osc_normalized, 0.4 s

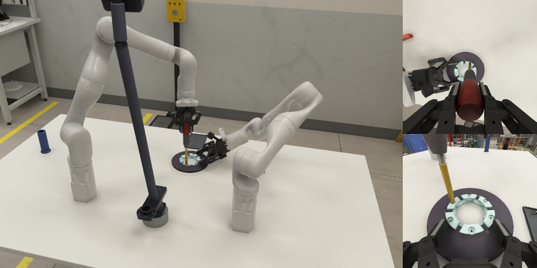R 432 -68 27, -31 83 -46, 94 35 0, 81. L 367 -19 213, 1 0 -100, -34 94 0, 34. Camera -1001 -411 991, 85 20 -49, 24 -97 2

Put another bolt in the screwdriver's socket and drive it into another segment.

[0.004, -0.021, 0.030, 0.010, 0.004, 0.011, -0.99, -0.003, 0.001, 0.208, 0.002, 0.004, -0.014, 0.43]
